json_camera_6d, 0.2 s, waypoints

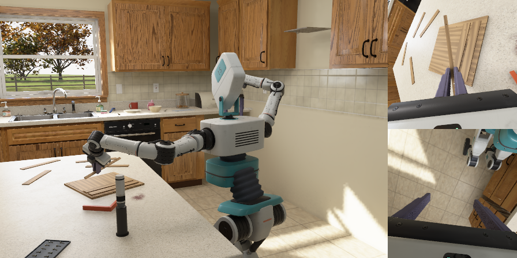R 266 -93 2299, 1 99 16, -80 10 -59, 128. L -469 198 1670, -21 59 78, 81 55 -20, 10. Base. Camera 594, -1 -99 -16
{"right": {"position": [0.266, -0.093, 2.299], "rotation": [0.599, 0.119, -0.792, -0.800, 0.104, -0.590], "gripper": 0.128}, "left": {"position": [-0.469, 0.198, 1.670], "rotation": [0.551, -0.585, 0.596, 0.808, 0.553, -0.204], "gripper": 0.010}, "base": [0.000, 0.000, 0.000]}

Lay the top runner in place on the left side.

{"right": {"position": [0.266, -0.093, 2.299], "rotation": [0.599, 0.118, -0.792, -0.800, 0.103, -0.590], "gripper": 0.128}, "left": {"position": [-0.455, 0.221, 1.683], "rotation": [0.591, -0.559, 0.582, 0.806, 0.437, -0.399], "gripper": 0.000}, "base": [0.000, 0.000, 0.000]}
